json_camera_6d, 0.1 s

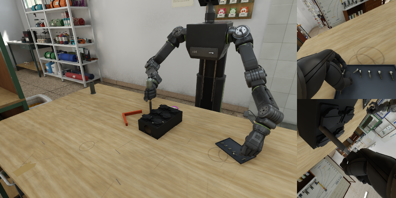R -31 -7 952, -77 39 -51, 64 43 -63, 0, tips 30 55 85, 16 29 61, 5 26 63, -7 23 60, -17 23 59. L 403 233 765, -24 78 57, 56 -37 74, 4, tips 14 -28 91, 15 -52 92, 6 -37 62, -8 -34 55, -18 -33 50. Base. Camera 577, -5 -91 -42
{"right": {"position": [-0.031, -0.007, 0.952], "rotation": [0.022, 0.813, 0.581, 0.643, 0.434, -0.632], "gripper": 0.000, "thumb": [0.030, 0.055, 0.085], "index": [0.016, 0.029, 0.061], "middle": [0.005, 0.026, 0.063], "ring": [-0.007, 0.023, 0.060], "little": [-0.017, 0.023, 0.059]}, "left": {"position": [0.403, 0.233, 0.765], "rotation": [-0.795, -0.498, 0.347, 0.557, -0.372, 0.743], "gripper": 0.004, "thumb": [0.014, -0.028, 0.091], "index": [0.015, -0.052, 0.092], "middle": [0.006, -0.037, 0.062], "ring": [-0.008, -0.034, 0.055], "little": [-0.018, -0.033, 0.050]}, "base": [0.000, 0.000, 0.000]}

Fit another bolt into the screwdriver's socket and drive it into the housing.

{"right": {"position": [-0.031, -0.007, 0.952], "rotation": [0.026, 0.813, 0.581, 0.643, 0.432, -0.633], "gripper": 0.000, "thumb": [0.028, 0.059, 0.083], "index": [0.016, 0.036, 0.044], "middle": [0.004, 0.038, 0.047], "ring": [-0.009, 0.037, 0.043], "little": [-0.019, 0.034, 0.037]}, "left": {"position": [0.399, 0.236, 0.769], "rotation": [-0.790, -0.502, 0.352, 0.564, -0.371, 0.738], "gripper": 0.004, "thumb": [0.014, -0.028, 0.091], "index": [0.015, -0.051, 0.091], "middle": [0.006, -0.037, 0.062], "ring": [-0.008, -0.034, 0.055], "little": [-0.018, -0.033, 0.050]}, "base": [0.000, 0.000, 0.000]}
